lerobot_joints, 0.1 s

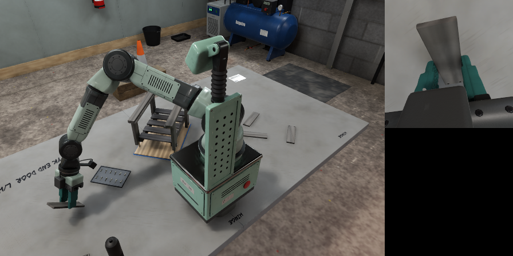R joints -30 64 36 94 -33 20 -34, 275 470 840, -13 36 -92, 94 34 0, 37. Camera -491 473 1644, 63 -48 -61, -62 -79 -2
{"j1.pos": -29.8, "j2.pos": 63.6, "j3.pos": 35.8, "j4.pos": 93.8, "j5.pos": -33.3, "j6.pos": 20.4, "j7.pos": -34.5, "grip.pos": 39}

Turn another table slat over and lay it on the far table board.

{"j1.pos": -22.0, "j2.pos": 69.2, "j3.pos": 44.8, "j4.pos": 92.2, "j5.pos": -35.2, "j6.pos": 23.1, "j7.pos": -46.2, "grip.pos": 0}
